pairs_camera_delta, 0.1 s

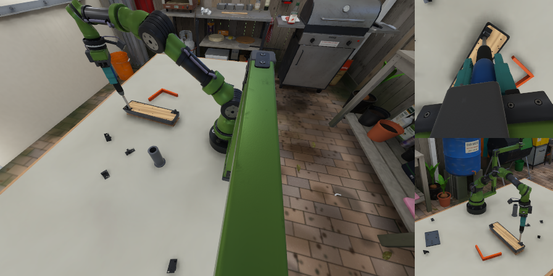R -424 -267 621, -6 63 77, -39 -72 57, 34. Camera 540, 0 -62 -78

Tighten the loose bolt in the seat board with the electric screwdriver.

position x=+0 y=+2 z=+1 rotation rx=+0.1 ry=+0.0 rz=+0.0 grip=-10
